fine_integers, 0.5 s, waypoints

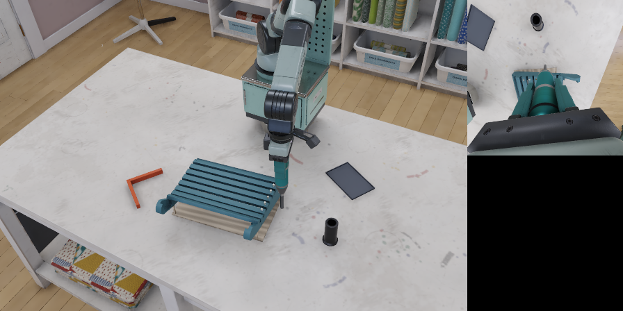R 484 236 286, 0 1 -100, 97 26 0, 38. Camera 1338 677 1272, -59 -41 -69, -51 85 -7
48400,23590,28585,-19079,-24936,-87,3762

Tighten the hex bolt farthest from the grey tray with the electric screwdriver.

50638,15809,28219,-20512,-23773,51,2762
